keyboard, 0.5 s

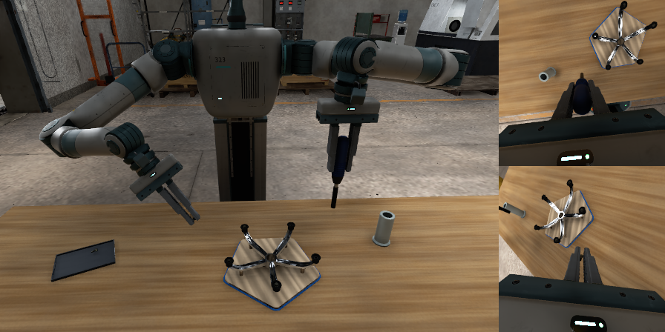R -155 474 621, 59 78 -18, -78 51 -37, 8. L 218 340 648, 0 100 0, -100 0 -2, 31. Camera 586, -1 46 89, 100 1 0

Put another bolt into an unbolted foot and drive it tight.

R> d119 r8 w12 k23 q16 l10 x8 L> x16
